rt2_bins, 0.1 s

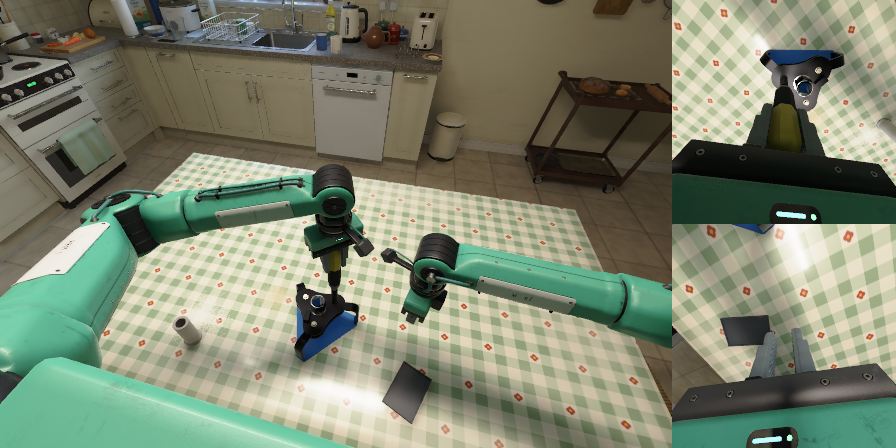R 483 -77 172, -1 1 -100, 96 -27 -1, 19. L 507 117 270, -1 -1 -100, -63 77 0, 29. Head 14 46. Camera 134 20 800, 67 17 -72, 24 -97 0

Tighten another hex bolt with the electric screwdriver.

0 128 128 128 128 128 128 210 128 128 128 128 128 128 255 128 128
